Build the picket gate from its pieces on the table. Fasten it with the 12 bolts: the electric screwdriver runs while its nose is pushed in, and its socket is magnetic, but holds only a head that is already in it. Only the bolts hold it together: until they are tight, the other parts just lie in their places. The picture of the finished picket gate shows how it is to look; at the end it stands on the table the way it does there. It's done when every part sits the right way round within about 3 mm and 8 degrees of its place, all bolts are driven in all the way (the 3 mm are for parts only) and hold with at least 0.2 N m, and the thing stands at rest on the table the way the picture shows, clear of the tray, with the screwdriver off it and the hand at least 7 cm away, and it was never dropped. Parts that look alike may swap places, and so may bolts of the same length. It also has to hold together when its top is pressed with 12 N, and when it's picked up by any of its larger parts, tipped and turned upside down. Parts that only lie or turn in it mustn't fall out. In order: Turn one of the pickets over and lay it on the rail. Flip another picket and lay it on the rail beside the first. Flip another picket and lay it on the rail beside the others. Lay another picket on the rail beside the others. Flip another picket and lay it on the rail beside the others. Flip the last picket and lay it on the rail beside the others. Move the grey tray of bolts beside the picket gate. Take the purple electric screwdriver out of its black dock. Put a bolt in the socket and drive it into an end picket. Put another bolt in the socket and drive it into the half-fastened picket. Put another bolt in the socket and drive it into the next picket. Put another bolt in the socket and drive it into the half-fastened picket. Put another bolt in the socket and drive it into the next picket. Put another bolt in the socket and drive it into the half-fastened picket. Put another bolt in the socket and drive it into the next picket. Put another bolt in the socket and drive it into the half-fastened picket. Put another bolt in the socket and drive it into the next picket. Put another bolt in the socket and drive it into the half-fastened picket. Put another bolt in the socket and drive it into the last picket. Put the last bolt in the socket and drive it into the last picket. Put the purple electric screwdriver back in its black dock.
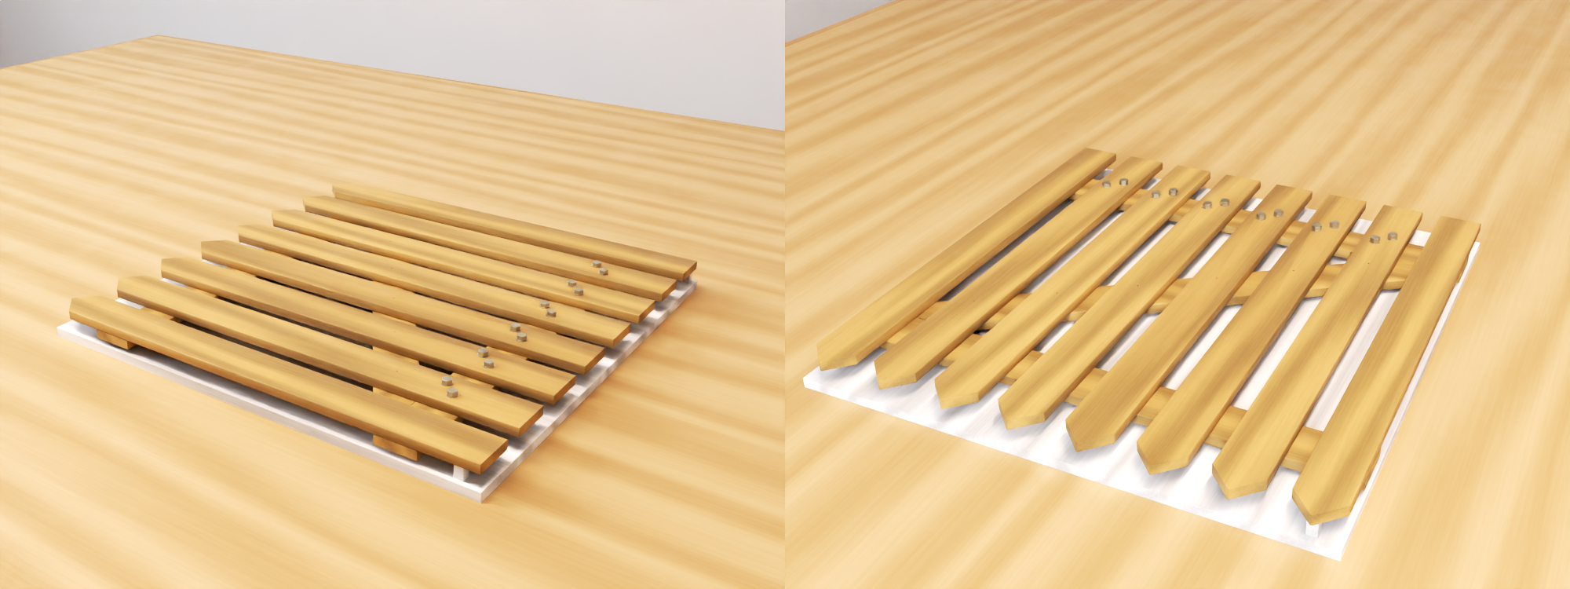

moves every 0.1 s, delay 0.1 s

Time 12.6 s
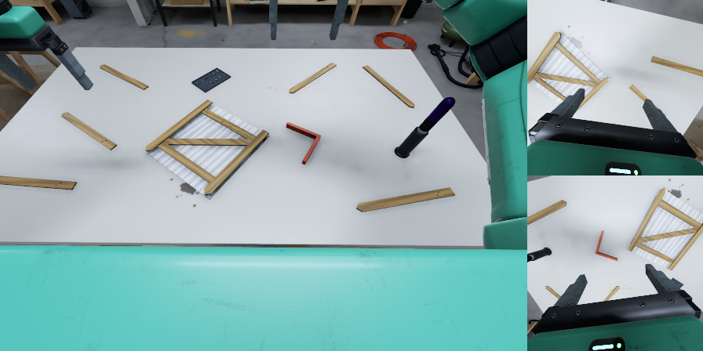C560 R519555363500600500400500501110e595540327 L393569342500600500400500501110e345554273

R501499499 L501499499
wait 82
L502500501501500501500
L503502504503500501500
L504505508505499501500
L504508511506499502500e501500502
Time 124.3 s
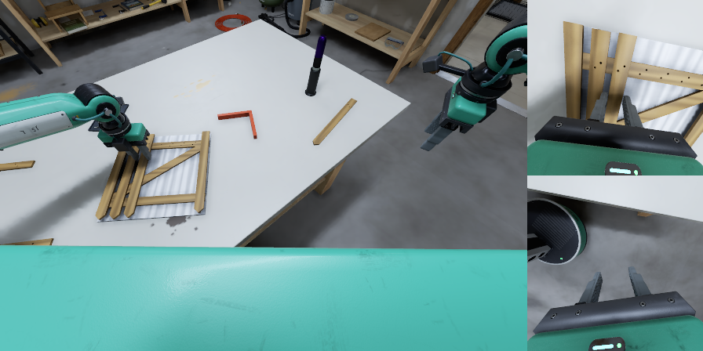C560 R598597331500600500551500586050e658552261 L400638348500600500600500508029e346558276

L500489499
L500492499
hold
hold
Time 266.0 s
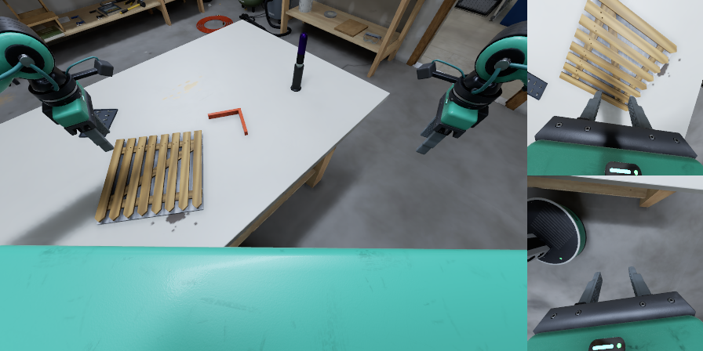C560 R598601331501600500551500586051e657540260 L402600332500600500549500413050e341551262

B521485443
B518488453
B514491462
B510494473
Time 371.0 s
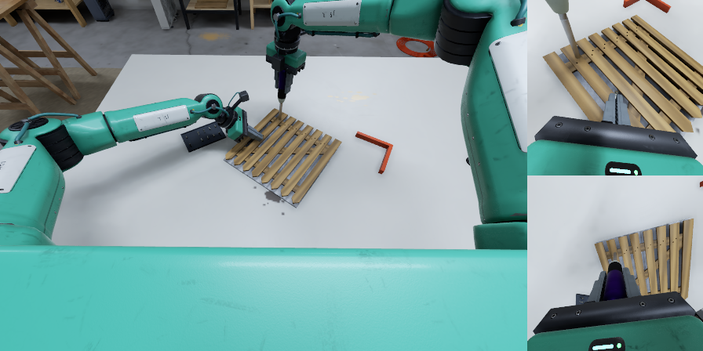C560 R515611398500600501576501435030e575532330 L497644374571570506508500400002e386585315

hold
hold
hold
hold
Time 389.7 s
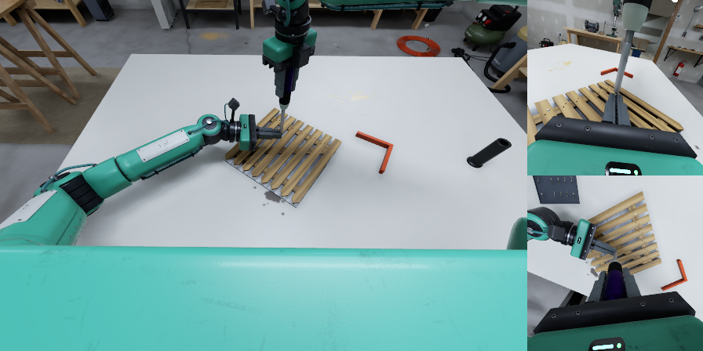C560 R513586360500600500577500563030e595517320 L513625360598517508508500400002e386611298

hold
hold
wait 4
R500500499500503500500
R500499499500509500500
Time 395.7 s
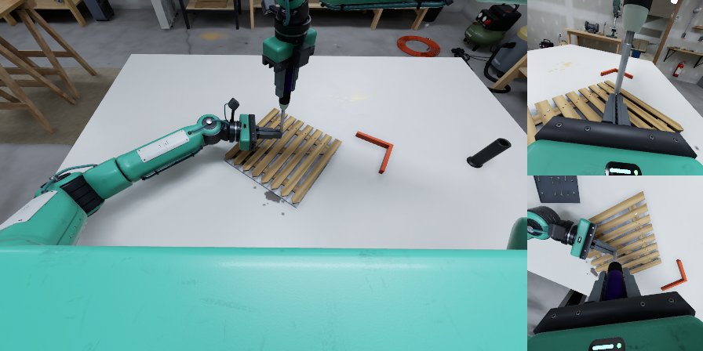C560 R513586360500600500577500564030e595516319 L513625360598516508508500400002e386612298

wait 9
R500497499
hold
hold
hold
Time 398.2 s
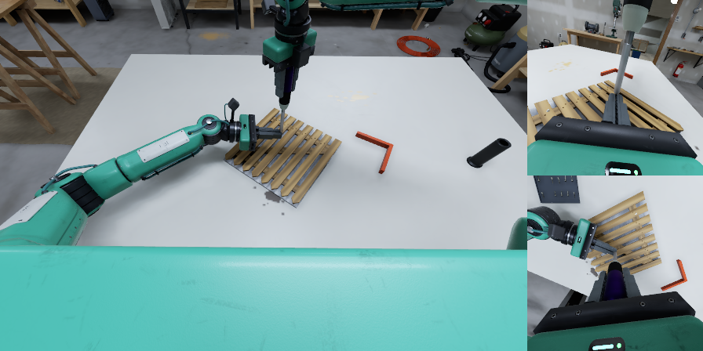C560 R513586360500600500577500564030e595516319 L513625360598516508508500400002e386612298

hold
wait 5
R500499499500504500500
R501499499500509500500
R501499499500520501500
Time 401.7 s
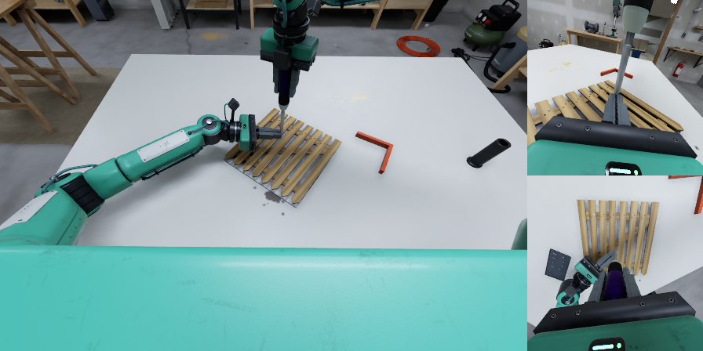C560 R512587360501600500594499465030e591508317 L513625360598516508508500400002e386612298

R501499498500457501500e505513504
R500499498500457500500
R500499499500457500500
R500499499500461501500
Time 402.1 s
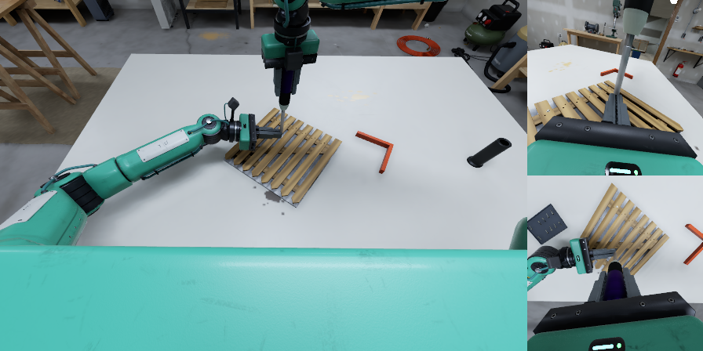C560 R512586360501600501596499526030e594512318 L513624360598516508508500400002e386612298

R501499499499467501500
R501499499500477500500
R500500499500489500500
hold
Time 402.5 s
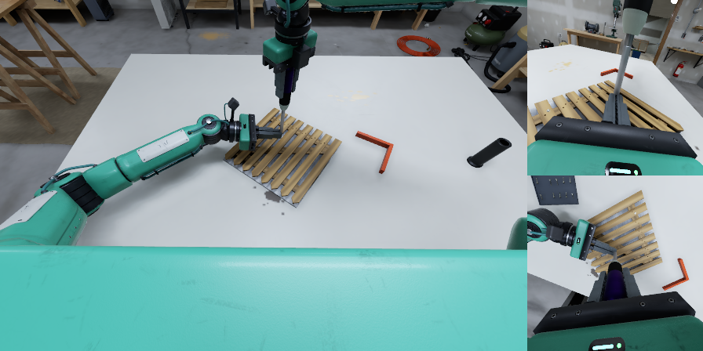C560 R513587360500600500578500563030e595517320 L513624360598516508508500400002e386612298

hold
hold
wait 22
L500499499500500500514
L500499499500500500513
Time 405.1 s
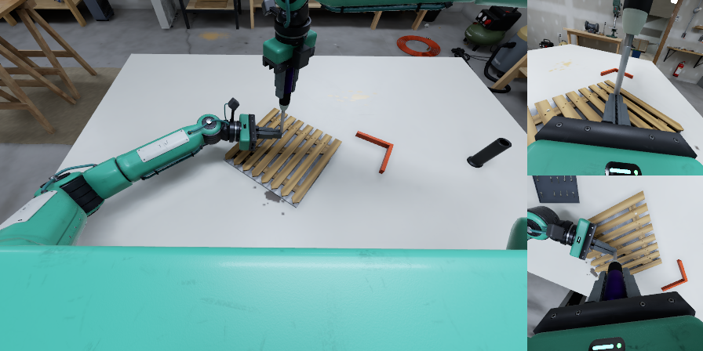C560 R513587360500600500577500564030e595517320 L513624360598517508508500400002e386612298

hold
hold
hold
L498499499
L495498499
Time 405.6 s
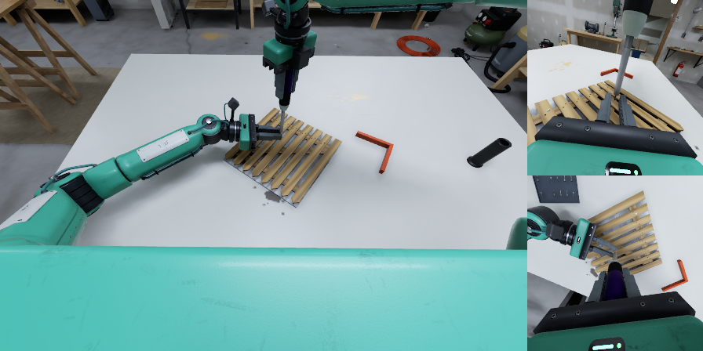C560 R513587360500600500577500564030e595517320 L513624360598516508508500400015e386612298

L488497499500500501500
L480497499499499502494
R500499502500504500500 L471499501496499506500
R500501507500509500500 L465503505492498512500e476465505
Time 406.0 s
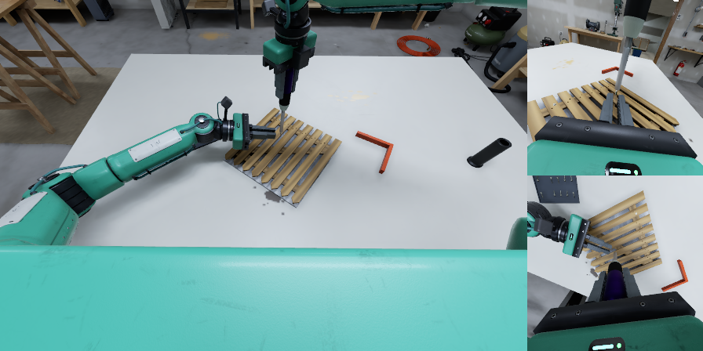C560 R513587360500600500577500564030e595517320 L508624360598518508508500400009e382610297

R500504514500516500500 L462508510488497519500
R499506521500523500500 L461513513484495523500
R499507525500528500500e484503506 L462515514481492525500
R499507528501532500500 L464513514479488524500
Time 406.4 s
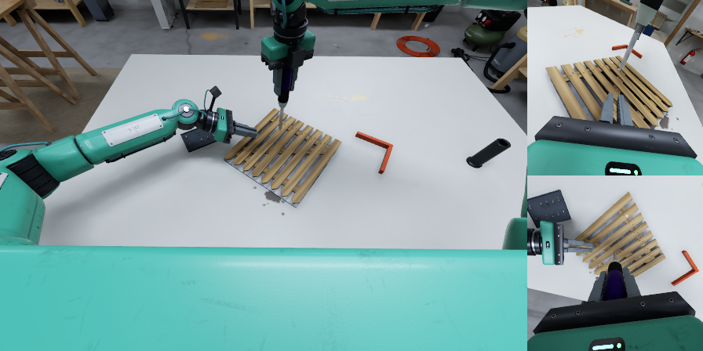C560 R512590368500600500592500540030e593518321 L491629365588546507517483403007e373593300

R499507529501533500500 L466511513478485523500
R499508530501533500500 L468511513478482521500
R499509531501534500500 L470510513479480520500
R499509530501534500500 L470509512480478520500
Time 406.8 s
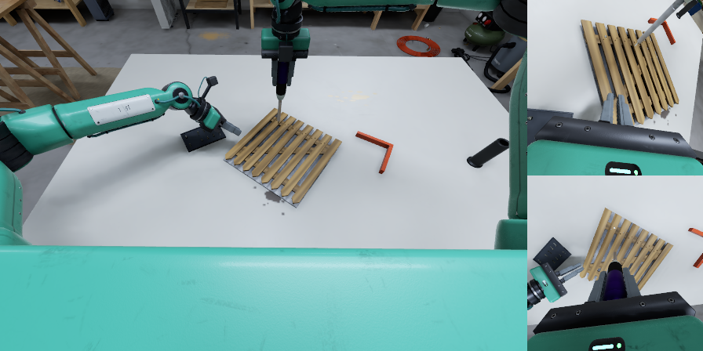C560 R511594380500600500600500493030e585520324 L476634371568573506546464419007e371575306

R500508529500532500500 L470508511482477519500
R500508527500531500500 L471508510483475519500
R500509523501527500500 L473507509485474518500e513478513
R500508518501521500500e481510506 L474506509486472516500
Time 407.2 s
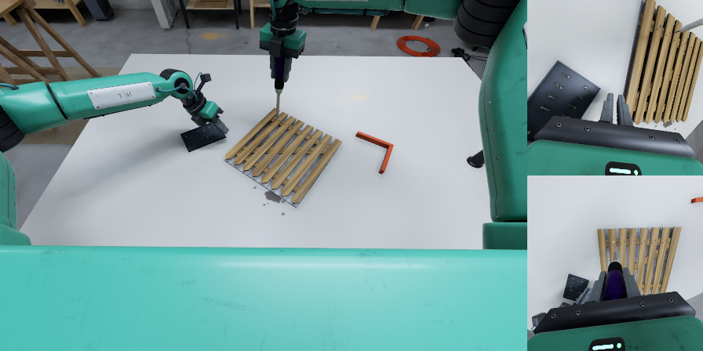C560 R511598393501600499586499449030e577524327 L464638376544590504579463451007e374564311

R500506510501513500500 L476505507488471515500
R500505504500506500500 L478505506490470515500
L479505507492469514500
R502500499 L478504508493468514500
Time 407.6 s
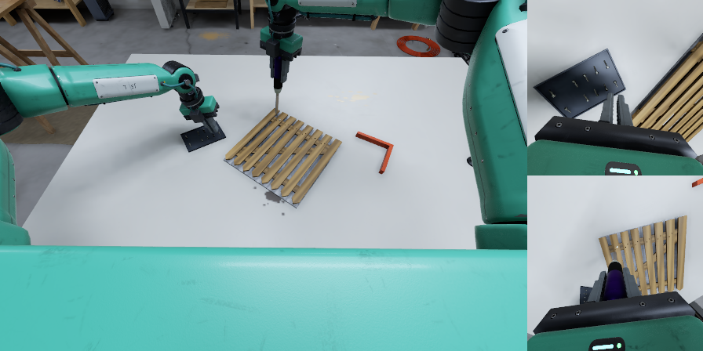C560 R511602397501600500576499435030e572527329 L454641379523597502597478495007e379557315

R502498499501500500500 L480504507494470513500
L483503505496474512500
L487501503498480510500
L491500501499487507500
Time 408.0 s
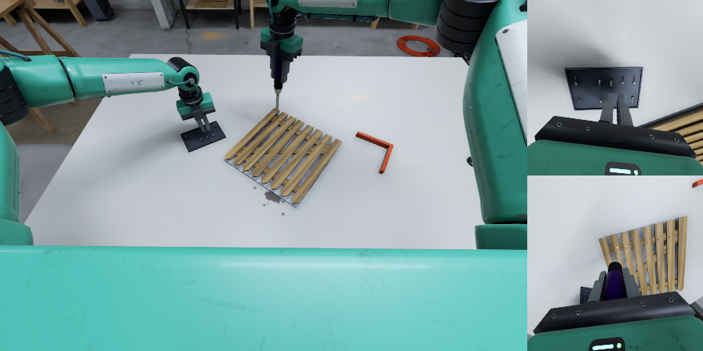C560 R511602397501600500576500435030e572527329 L445643382505600500593496536007e383553318

L495500500500493504500
hold
hold
hold
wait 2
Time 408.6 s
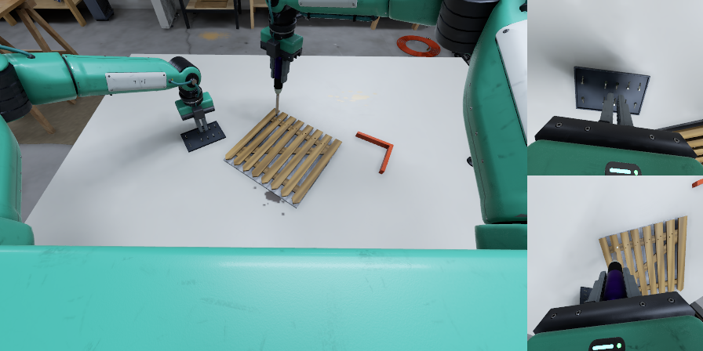C560 R511602397501600500576500435030e572527329 L443643383500600500590500544007e385552319

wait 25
L500499499
R501501498 L500502501500498500500
R501506498 L499506502500496500500
R502510498 L500509503500496500500
R502511498 L499511503500496500500
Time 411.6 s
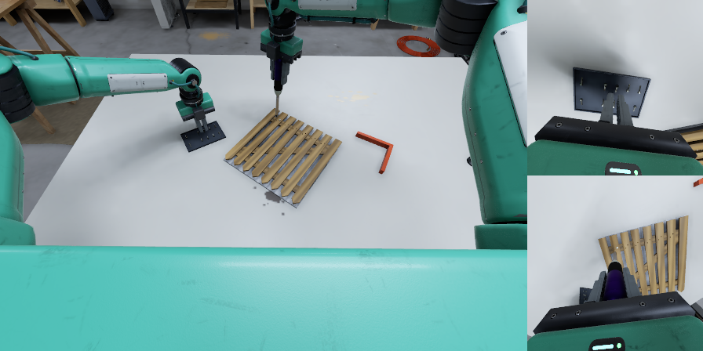C560 R511604397501600500576500435030e572528329 L443645384500600500588500547007e385553319

R501509498 L500510502500497500500
R501506498 L500508500
R501502498 L500504499
R501500498 L500502498
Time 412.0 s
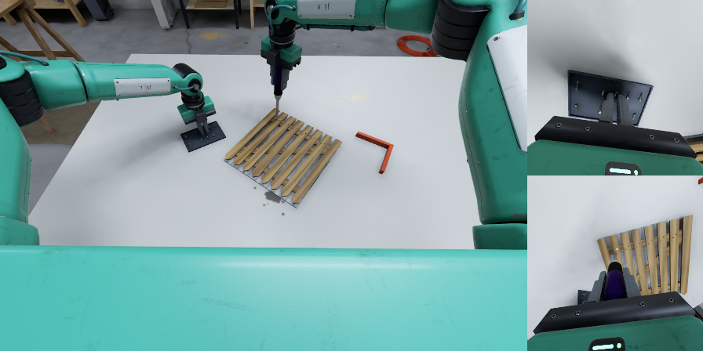C560 R511608397501600500576500435030e572530329 L443649385500600500587500550007e387556320

hold
R501498498499500500500
L501499499
hold
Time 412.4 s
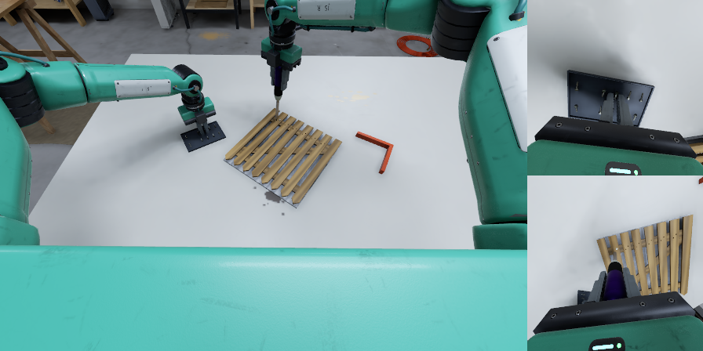C560 R511608397501600500576500435030e572530329 L443650385500600500587500550007e387556320

hold
hold
hold
hold
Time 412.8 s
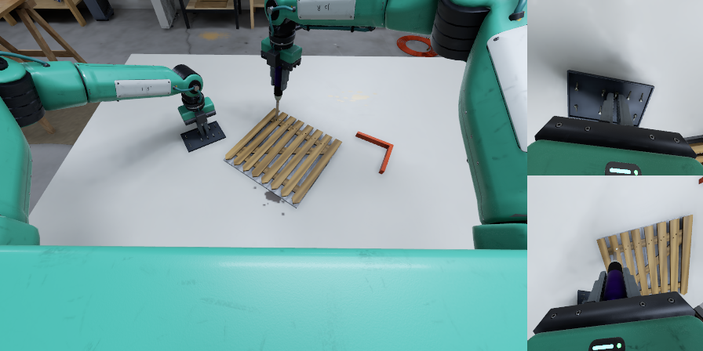C560 R511608397501600500576500435030e572530329 L443650385500600500587500550007e387556320

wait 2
L501499499500500500503
R501499499 L501498499500500500503
R500501499 L501498499500500500492
R500502498
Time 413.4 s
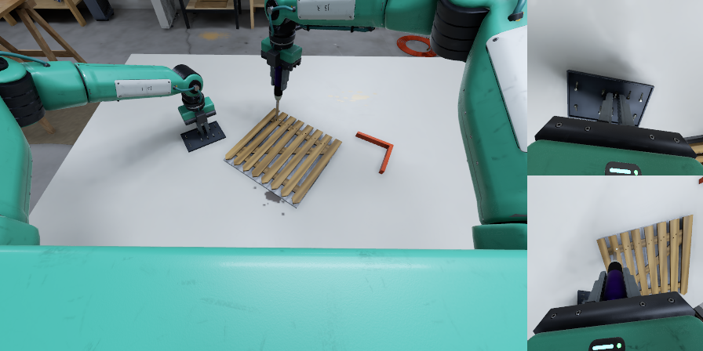C560 R511608397501600500576500435030e572530329 L443650385500600500587500550010e387556320

R500502498
R500501498
L500497498
L500493499
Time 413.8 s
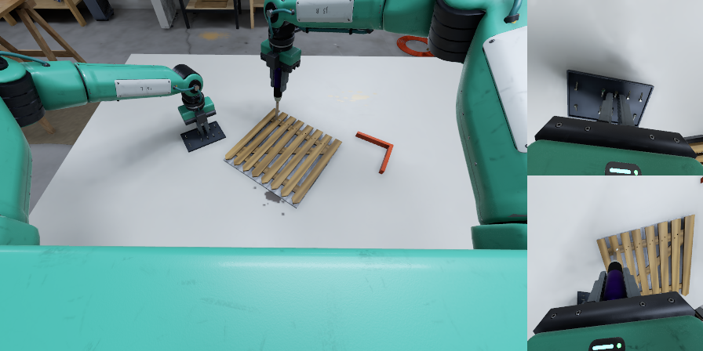C560 R511610397501600500576500435030e572531330 L443650385500600500587500550010e387556320

L500488499
L500484499
L500484499e501491500
L500490499
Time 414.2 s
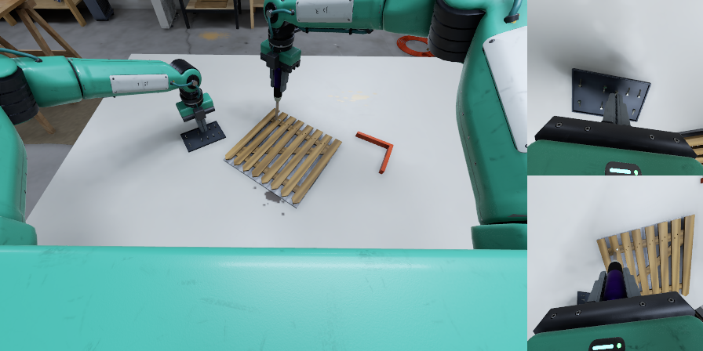C560 R511610397501600500576499435030e572531330 L443645385500600500587500550001e386554320

hold
hold
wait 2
R501499498
hold
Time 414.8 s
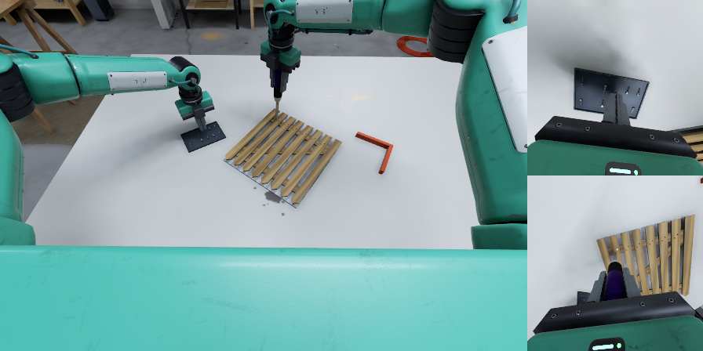C560 R511610397501600500576499435030e572531330 L443644385500600500587500550001e386553319

hold
hold
hold
hold
hold
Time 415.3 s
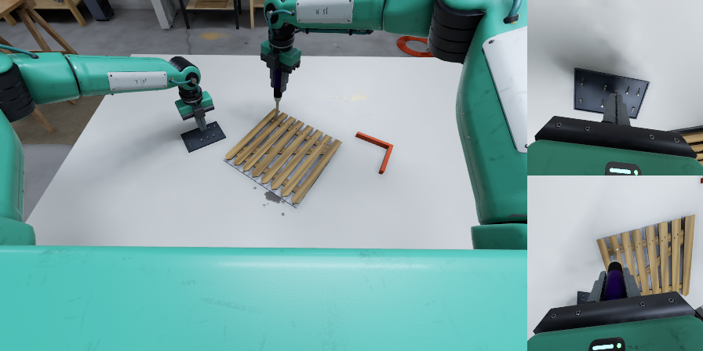C560 R511610397501600500576500435030e572531330 L443644385500600500587500550001e386553319

hold
L501498499500502500500
L501498499500506500514
L501498499501514500508
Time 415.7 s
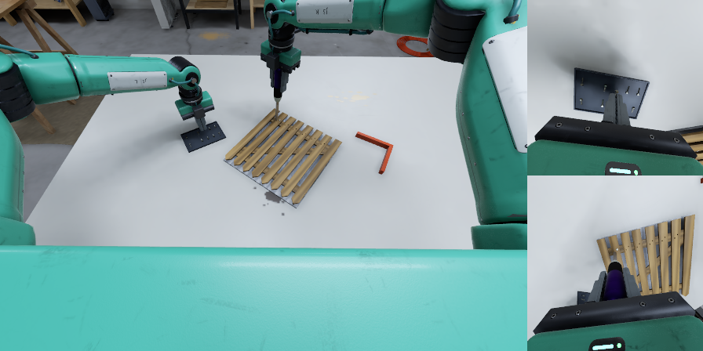C560 R511610397501600500576500435030e572531330 L443644385500600500587500549001e386553319

L501499498501521500500
L501499498500527500500
L501499498500531500500
L502498498500534500500
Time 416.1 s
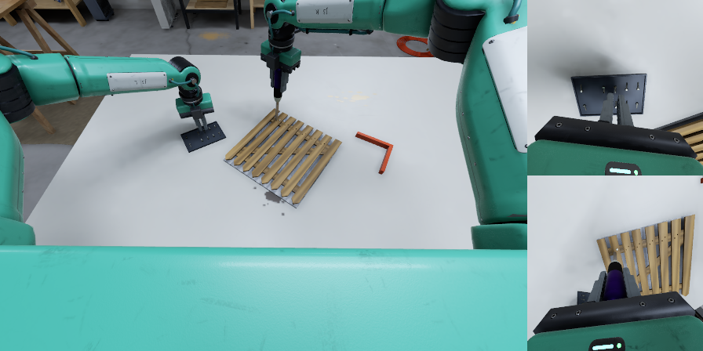C560 R511610397501600500576500435030e572531330 L443644384500600500597500523008e385553319

L502498498500534500500
L502498498500534500500
L501499498500534500500
L501499499500534500500e503501502
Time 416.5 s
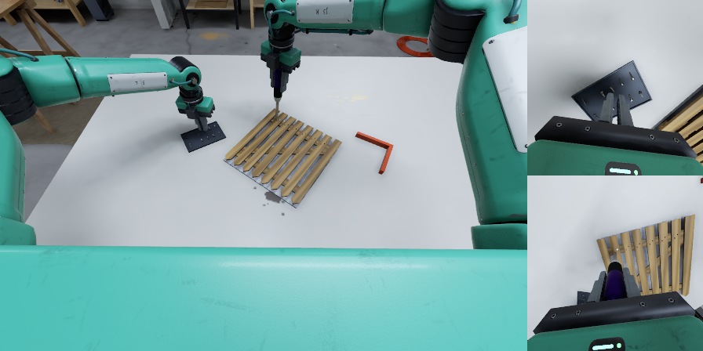C560 R511610397501600500576500435030e572531330 L443644384500600500598500481008e385554319

L501498499500534500500
L501497498501535500500
L501498498500534500500
L501499498500534500500
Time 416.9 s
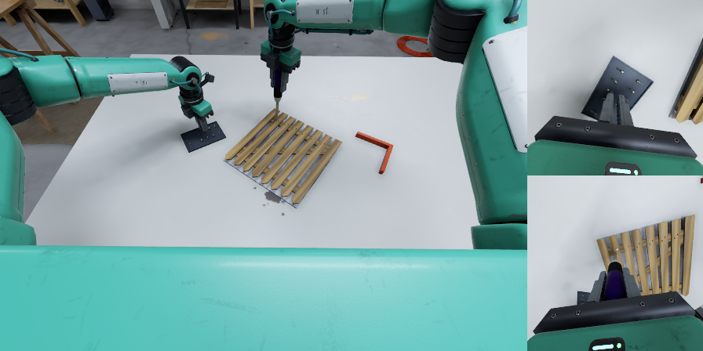C560 R511610397501600500576500435030e572531330 L443644384500600500572500431008e385554319

L502499498500534500500
L501499498500534500500
L501498498500534500500
L501498498500535500500e503500502
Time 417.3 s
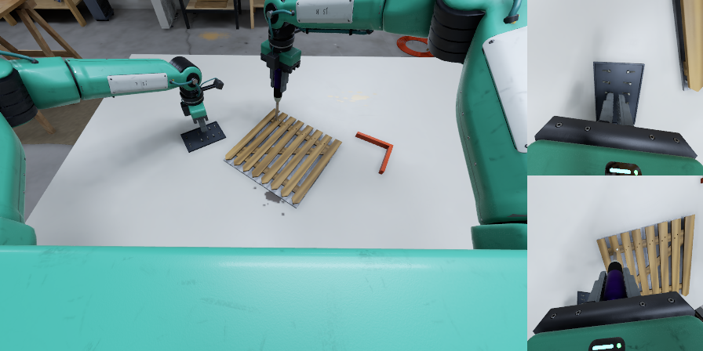C560 R511610397501600500576500435030e572531330 L444643383500600500531500405008e385555319

L502499498500535500500
L502499498500534500500
L501498497500534500500
L501498498500534500500
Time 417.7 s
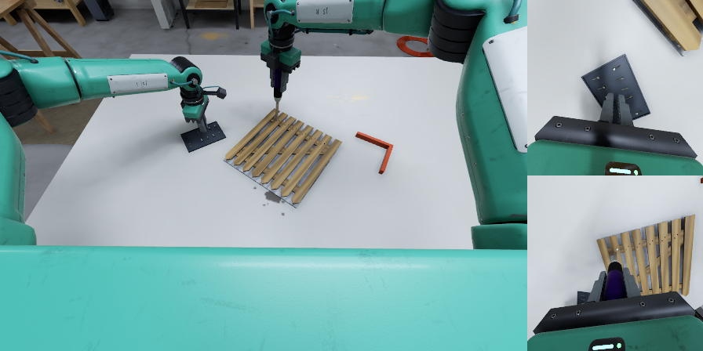C560 R511610397501600500576500435030e572531330 L444643383500600500481500402008e385555319

L501499498500534500500
L501499498500534500500
L501498498500534500500
L501498498500532500500e503500502
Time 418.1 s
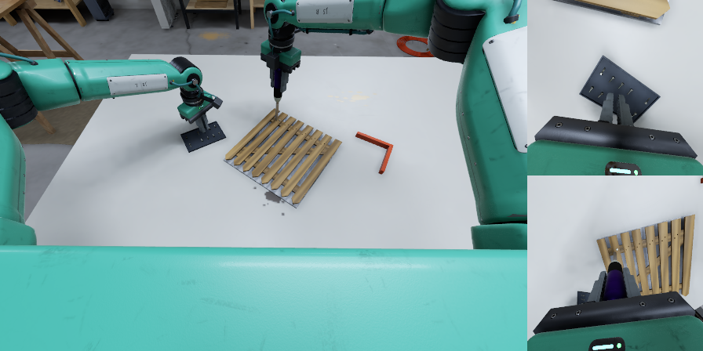C560 R511610397501600500576500435030e572531330 L444643383500600500436500423008e384556318

L501499498500528500500
L501499498500521500500
L501499499500514500500
L501498499500508500500
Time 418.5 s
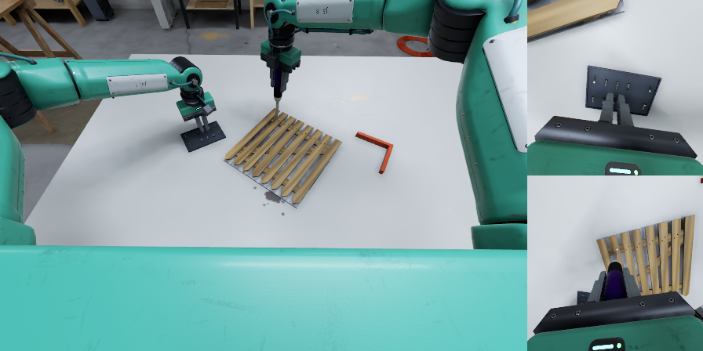C560 R511610397501600500576500435030e572531330 L444643382500600500411500454008e384556318

hold
hold
hold
hold
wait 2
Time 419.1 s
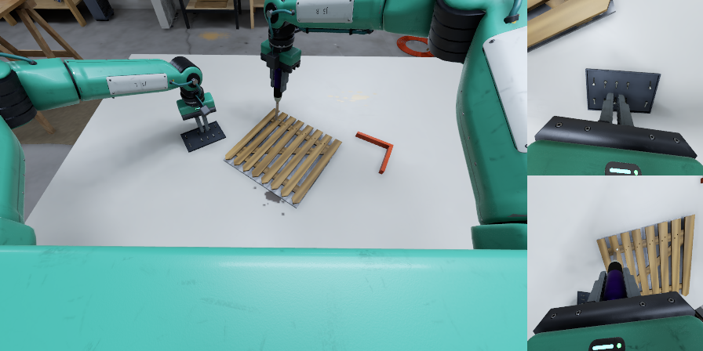C560 R511610397501600500576500435030e572531330 L445643382500600500408500461008e384556318

hold
hold
hold
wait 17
L501502497501499500500
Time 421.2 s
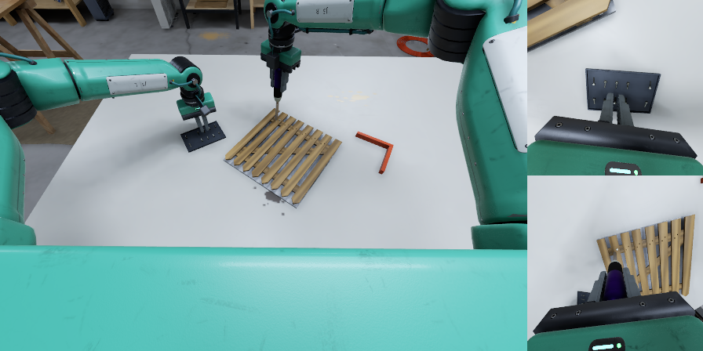C560 R511610397501600500576500435030e572531330 L445643382500600500408500461008e384556318

L502506496501498500500
L502510494500498500500
L503512494500498500500
L502511495500498500500
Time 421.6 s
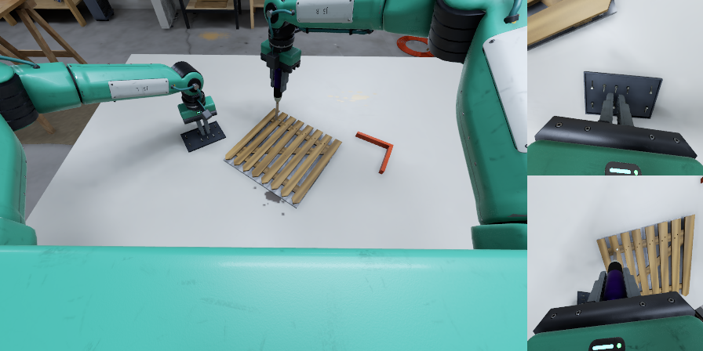C560 R511610397501600500576500435030e572531330 L445646381500600500409500459008e384557318

L501508497
L501505499
L501504499
hold
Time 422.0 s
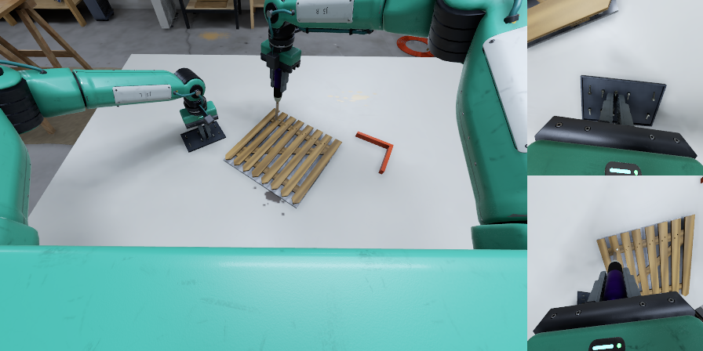C560 R511610397501600500576500435030e572531330 L445650380500600500410500457008e384559318

hold
hold
hold
hold
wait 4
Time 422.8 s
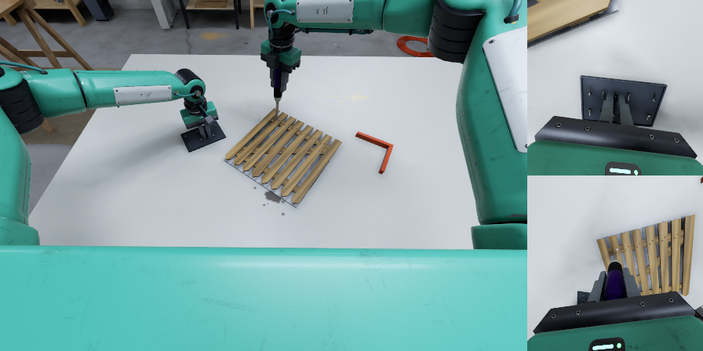C560 R511610397501600500576500435030e572531330 L445650380500600500410500457008e384559319

L500500499500500500503
L500499499500500500503
L500499499500500500489
hold
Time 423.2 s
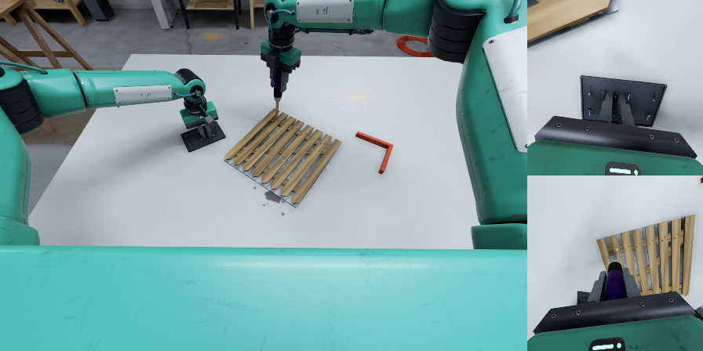C560 R511610397501600500576500435030e572531330 L445650380500600500410500457011e384559319

hold
hold
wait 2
L501497499
L501492499
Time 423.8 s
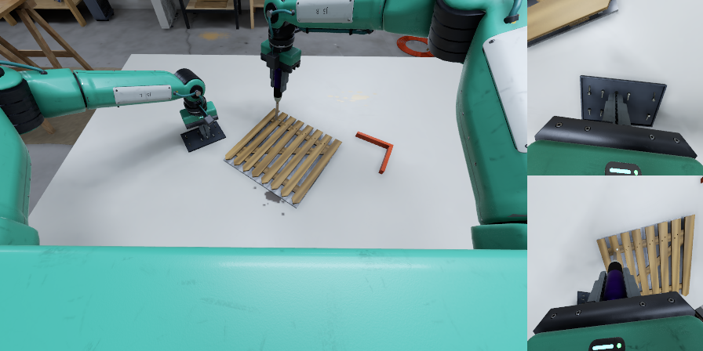C560 R511610397501600500576500435030e572531330 L445650380500600500410500457002e384559318

L501487500
L500483500
L500484499
hold
